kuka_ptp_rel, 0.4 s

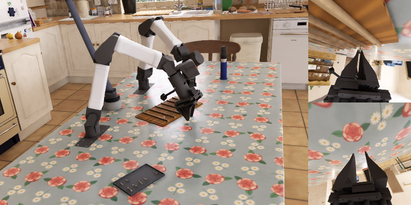R joints 20 17 101 36 98 34, 454 -159 822, 47 1 -89, 24 96 14, 30. L joints 25 12 117 18 57 -39, 394 66 801, 18 -69 -70, 96 27 -2, 6. Camera 767 -1321 1389, -34 86 -38, 94 34 -7

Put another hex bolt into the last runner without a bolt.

R: PTP_REL {A1 -12.35, A2 4.13, A3 -6.86, A4 7.70, A5 -1.78, A6 -8.91}
L: GRIP(4.0)
